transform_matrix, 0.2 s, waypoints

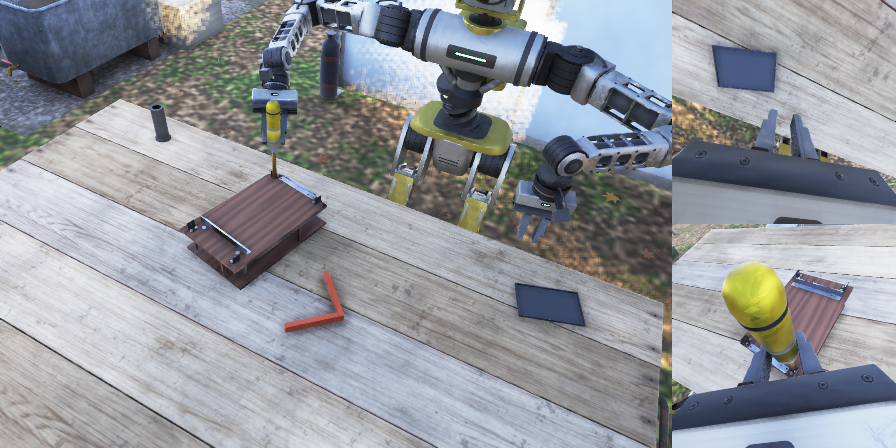R 402 -374 202, 70 36 -61, 47 -88 1, 33. L 398 261 179, 1 0 -100, 18 -98 0, 20. Base. Camera 1273 182 921, -66 -28 -70, -44 90 6
right matrix: 0.533 0.468 0.705 0.402 0.295 -0.883 0.364 -0.374 0.793 0.014 -0.609 0.202; gripper: 0.033
left matrix: 0.984 0.176 0.010 0.398 0.176 -0.984 0.004 0.261 0.010 -0.002 -1.000 0.179; gripper: 0.020
base: 0.000 0.000 0.000

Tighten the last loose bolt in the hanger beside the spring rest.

right matrix: 0.539 0.464 0.703 0.402 0.292 -0.886 0.361 -0.374 0.790 0.011 -0.613 0.199; gripper: 0.024
left matrix: 0.985 0.174 0.010 0.398 0.174 -0.985 0.004 0.261 0.011 -0.002 -1.000 0.178
